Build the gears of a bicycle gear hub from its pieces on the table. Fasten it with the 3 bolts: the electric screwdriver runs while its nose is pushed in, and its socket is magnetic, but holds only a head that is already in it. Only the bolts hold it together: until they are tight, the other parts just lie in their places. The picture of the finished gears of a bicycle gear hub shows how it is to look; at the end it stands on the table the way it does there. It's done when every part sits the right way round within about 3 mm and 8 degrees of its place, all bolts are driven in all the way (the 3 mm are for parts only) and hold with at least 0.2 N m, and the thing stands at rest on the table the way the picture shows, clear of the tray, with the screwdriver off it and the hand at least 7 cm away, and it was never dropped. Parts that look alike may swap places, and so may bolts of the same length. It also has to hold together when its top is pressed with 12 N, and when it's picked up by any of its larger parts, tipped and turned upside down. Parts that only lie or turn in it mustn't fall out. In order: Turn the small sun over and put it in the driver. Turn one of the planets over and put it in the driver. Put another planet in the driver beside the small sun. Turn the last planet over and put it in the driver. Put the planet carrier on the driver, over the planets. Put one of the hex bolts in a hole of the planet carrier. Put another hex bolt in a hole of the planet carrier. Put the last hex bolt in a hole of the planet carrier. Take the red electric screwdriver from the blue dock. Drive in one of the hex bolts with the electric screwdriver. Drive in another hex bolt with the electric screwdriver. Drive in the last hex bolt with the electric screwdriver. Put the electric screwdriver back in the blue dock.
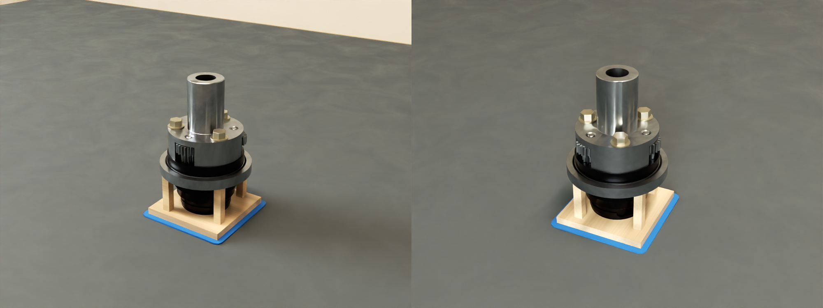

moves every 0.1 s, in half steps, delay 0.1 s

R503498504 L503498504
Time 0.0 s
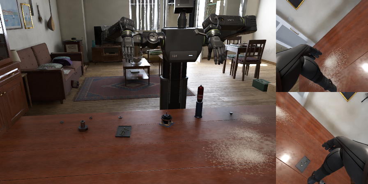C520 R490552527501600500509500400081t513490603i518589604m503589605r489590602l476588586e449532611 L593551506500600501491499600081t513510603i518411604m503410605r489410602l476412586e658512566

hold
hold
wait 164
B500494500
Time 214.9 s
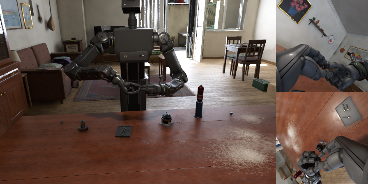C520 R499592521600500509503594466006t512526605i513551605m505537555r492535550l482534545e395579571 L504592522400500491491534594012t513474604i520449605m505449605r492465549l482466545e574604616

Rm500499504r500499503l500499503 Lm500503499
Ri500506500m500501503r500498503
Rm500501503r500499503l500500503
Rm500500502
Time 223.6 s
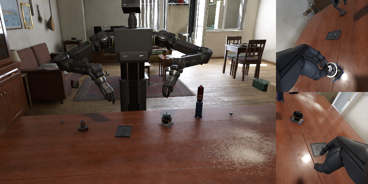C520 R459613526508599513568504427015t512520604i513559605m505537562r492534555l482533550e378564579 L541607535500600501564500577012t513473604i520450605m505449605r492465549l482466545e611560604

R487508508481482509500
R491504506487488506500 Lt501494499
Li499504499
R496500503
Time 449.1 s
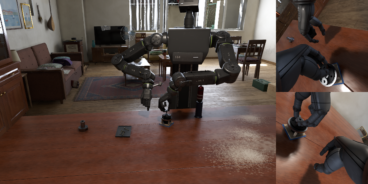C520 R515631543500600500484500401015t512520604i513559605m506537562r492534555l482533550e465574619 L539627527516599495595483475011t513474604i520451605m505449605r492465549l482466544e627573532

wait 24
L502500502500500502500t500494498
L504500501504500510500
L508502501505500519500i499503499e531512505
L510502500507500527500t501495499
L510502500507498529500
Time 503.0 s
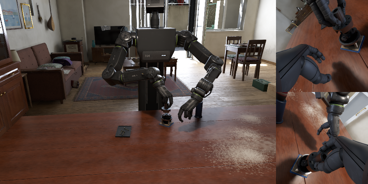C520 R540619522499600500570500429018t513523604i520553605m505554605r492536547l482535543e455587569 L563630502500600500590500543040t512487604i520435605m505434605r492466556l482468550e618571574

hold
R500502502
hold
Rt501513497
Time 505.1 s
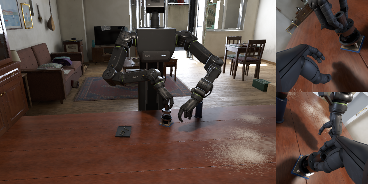C520 R540621522500600499570500429018t513523605i520553605m504553605r492536547l482535543e456588570 L563630502500600500590500543040t512487604i520435605m505434605r492466556l482468550e618571574

hold
hold
hold
hold
hold
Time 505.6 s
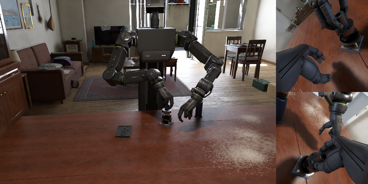C520 R540621522500600499570500429018t512523605i520553605m504553605r492536547l482535543e456588570 L563630502500600500590500543040t512487604i520435605m505434605r492466556l482468550e618571574

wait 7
Rt501513497
hold
hold
Rt500513496
hold
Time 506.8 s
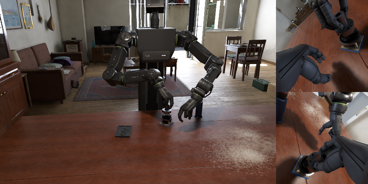C520 R540621522500600499570500429018t513523605i520553605m504553605r492536547l482535543e456588570 L563630502500600500590500543040t512487604i520435605m505434605r492466556l482468550e618571574

hold
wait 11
R498498502500498500500
R498500502500496498500
R498502500502496498500
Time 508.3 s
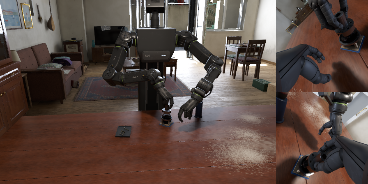C520 R540621522500600499571500429018t513523604i520553605m504553605r492536547l482535543e456588570 L563630502500600500590500543040t512487604i520435605m505434605r492466556l482468550e618571574

R498504500501494496500
R498504500501494496500
R498504502501494496500
R500504502502494498500
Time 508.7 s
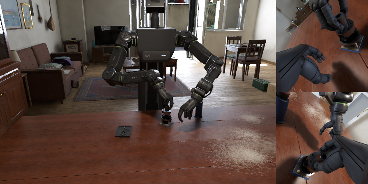C520 R540622522502600500573499432018t513523604i520553605m504553605r492536547l482535543e455588570 L563630502500600500590500543040t512487604i520435605m505434605r492466556l482468550e618571574

hold
hold
hold
hold
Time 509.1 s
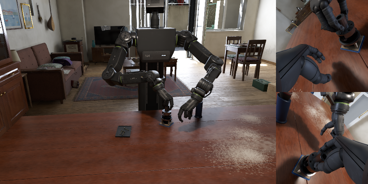C520 R540622522502600501574499433018t513523604i520553605m504553605r492536547l482535543e455588570 L563630502500600500590500543040t512487604i520435605m505434605r492466556l482468550e618571574

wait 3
Rt499513497
Rm501491496
hold
Rt500513496m500491496
hold
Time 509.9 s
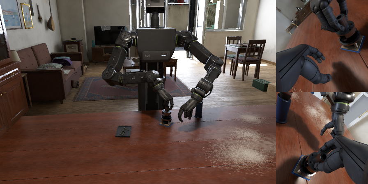C520 R540622522502600501574499433018t512522605i520553605m506553605r492536547l482535543e455588570 L563630502500600500590500543040t512487604i520435605m505434605r492466556l482468550e618571574

hold
hold
Rt501513497
hold
hold
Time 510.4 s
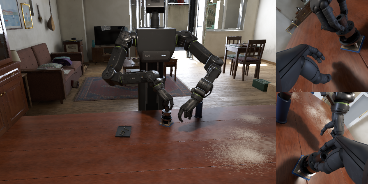C520 R540622522502600501574499433018t512522604i520553605m505553605r492536547l482535543e455588570 L563630502500600500590500543040t512487604i520435605m505434605r492466556l482468550e618571574

hold
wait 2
Rt502513496
hold
hold
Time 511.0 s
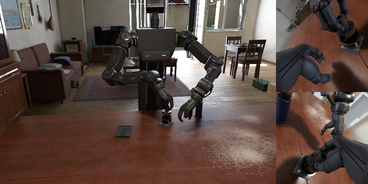C520 R540622522502600501574499433018t512522605i520553605m505553605r492536547l482535543e455588570 L563630502500600500590500543040t512487604i520435605m505434605r492466556l482468550e618571574

hold
Rt500513497
hold
hold
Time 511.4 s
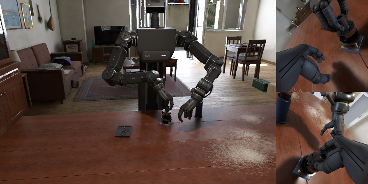C520 R540622522502600501574499433018t513523604i520554605m505553605r492536547l482535543e455588570 L563630502500600500590500543040t512487604i520435605m505434605r492466556l482468550e618571574

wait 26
Ri499496499
hold
R498498500500502500500
R500500500500510500500t500513496
R500502502500518500500
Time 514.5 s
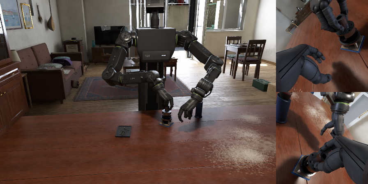C520 R540622522502600501574499433018t513523605i520554605m505553605r492536547l482535543e455588570 L563630502500600500590500543040t512487604i520435605m505434605r492466556l482468550e618571574

R501502504500516500500
hold
hold
hold
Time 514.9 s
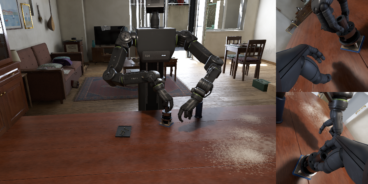C520 R541623522502600501569499427018t513523604i520554605m505553605r492536547l482535543e456589571 L563630502500600500590500543040t512487604i520435605m505434605r492466556l482468550e618571574

hold
R498500502
hold
hold
hold
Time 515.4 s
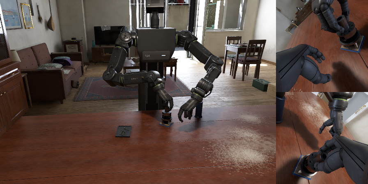C520 R540623522502600501568499427018t513523604i520554605m505553605r492536547l482535543e456589571 L563630502500600500590500543040t512487604i520435605m505434605r492466556l482468550e618571574

R500500500
Re499496494
R500498502
hold
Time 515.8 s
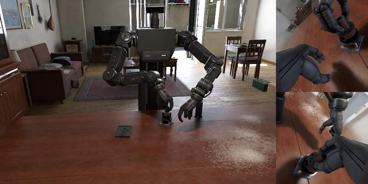C520 R541623522502600501568499427018t513523604i520554605m505553605r492536547l482535543e456589571 L563630502500600500590500543040t512487604i520435605m505434605r492466556l482468550e618571574

hold
hold
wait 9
Rt499513497
hold
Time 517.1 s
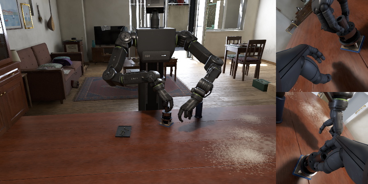C520 R541623522502600501568499427018t513523604i520554605m505553605r492536547l482535543e456589570 L563630502500600500590500543040t512487604i520435605m505434605r492466556l482468550e618571574

hold
hold
Rt501513496i499497499
hold
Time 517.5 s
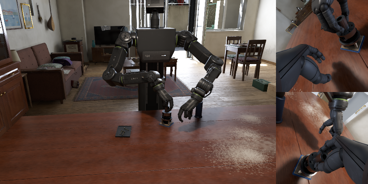C520 R541623522502600501568499427018t512522605i520553605m505553605r492536547l482535543e456589570 L563630502500600500590500543040t512487604i520435605m505434605r492466556l482468550e618571574

hold
hold
Ri500496499
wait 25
R500500502500498500500
R498498502500496500500
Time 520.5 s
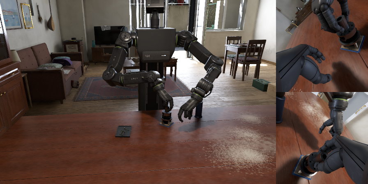C520 R541623522502600501569499427018t513523604i520554605m505553605r492536547l482535543e456589570 L563630502500600500590500543040t512487604i520435605m505434605r492466556l482468550e618571574

R498498502500494500500
R498498500500492500500
R498498500500492500500
R498498500498492500500
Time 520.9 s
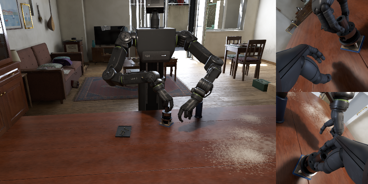C520 R541623522502600501571499430018t513523604i520554605m505553605r492536547l482535543e455588570 L563630502500600500590500543040t512487604i520435605m505434605r492466556l482468550e618571574

R498498500498492500500
hold
R500498500
hold
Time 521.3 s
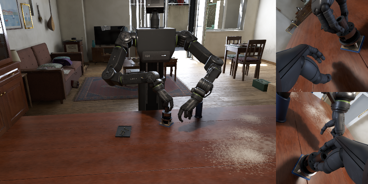C520 R540624522502600501574499432018t513523604i520554605m505553605r492536547l482535543e455588570 L563630502500600500590500543040t512487604i520435605m505434605r492466556l482468550e618571574

R503500504
hold
R501500506
hold
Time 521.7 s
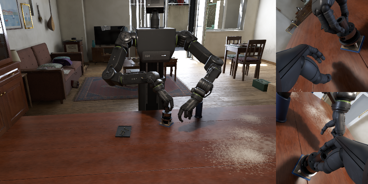C520 R541624522502600501574499432017t513523604i520553605m505553605r492536547l482535543e455588570 L563630502500600500590500543040t512487604i520435605m505434605r492466556l482468550e618571574

R497498505500502500500t501511497i499494498m500494498
R496500503500506500500
R496500501m500494498
R498498500500506500500
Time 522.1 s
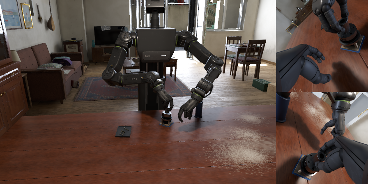C520 R540624522502600500573499431013t513526604i520552605m505552605r491536547l482535543e455588570 L563630502500600500590500543040t512487604i520435605m505434605r492466556l482468550e618571574

hold
R502498500500504500500
R502498502
R503498504500498500500
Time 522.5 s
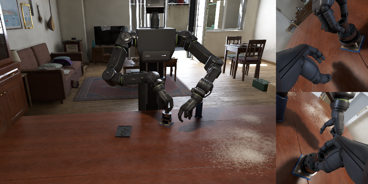C520 R541624522502600500571499430013t513526604i520552605m505552605r491536547l482535543e455588570 L563630502500600500590500543040t512487604i520435605m505434605r492466556l482468550e618571574

R501498504500496500500
R499500504500494500500
R497498505500494500500
R496498503
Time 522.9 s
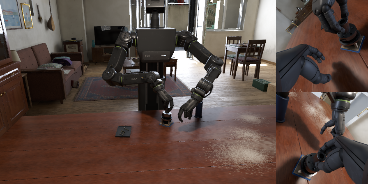C520 R541624522502600500572499431013t513526604i520552605m505552605r491536547l482535543e455588570 L563630502500600500590500543040t512487604i520435605m505434605r492466556l482468550e618571574

hold
R498498502500502500500
hold
R500498502
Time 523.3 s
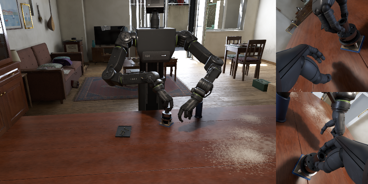C520 R540624522502600500573499432013t513526604i520552605m505552605r491536547l482535543e455588570 L563630502500600500590500543040t512487604i520435605m505434605r492466556l482468550e618571574

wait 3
Rt502511497
hold
hold
Re533542537
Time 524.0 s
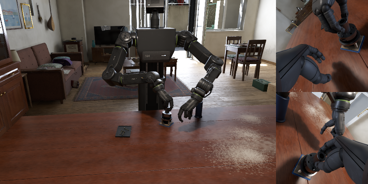C520 R540624522502600500572499431013t513526604i520552605m505552605r491536547l482535543e455588570 L563630502500600500590500543040t512487604i520435605m505434605r492466556l482468550e618571574

hold
hold
hold
Rt501511497
